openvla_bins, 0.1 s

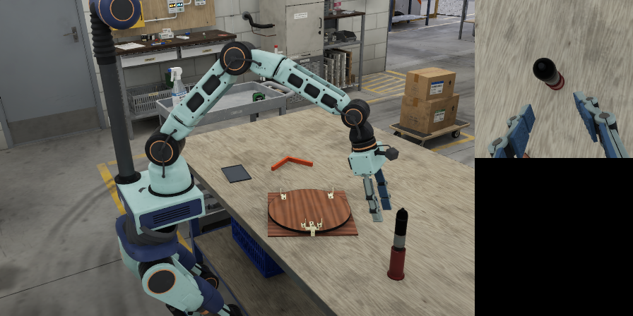R 399 141 1251, 32 92 23, -58 38 -72, 60. Base. Camera 1635, -6 -91 -41

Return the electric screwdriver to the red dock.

125 123 128 128 128 128 111 128 128 128
